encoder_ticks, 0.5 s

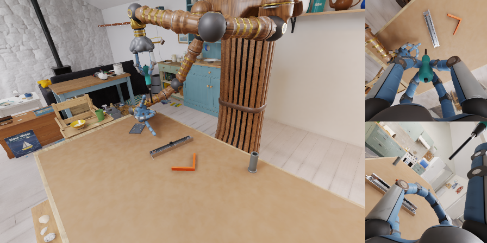R joints 70 27 -62 63 121 -102 -11, 594 -283 194, 9 98 17, 100 -9 -1, 0, tips 0 -7 163, 139 0 163, 0 8 163, -140 0 162. L joints -2 94 -79 83 92 -102 6, 607 -217 508, 0 1 -100, -19 98 1, 29, tips 0 24 177, 25 -2 178, 0 -25 178, -24 -1 178. Torso joints 454. Base. Camera 1161 658 737, -59 -65 -49, -71 70 -7
2845,2351,1337,2765,3424,885,1923,0,0,-7,163,139,0,163,0,8,163,-140,0,162,2024,3120,1145,2987,3099,891,2117,29,0,24,177,25,-2,178,0,-25,178,-24,-1,178,454,0,0,2048

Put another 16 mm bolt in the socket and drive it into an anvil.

2846,2308,1315,2834,3411,935,1944,0,0,-7,162,142,0,161,0,7,162,-139,0,163,2024,3121,1147,2986,3100,889,2117,15,1,0,162,-20,-5,143,-2,16,150,22,-3,141,453,0,0,2048
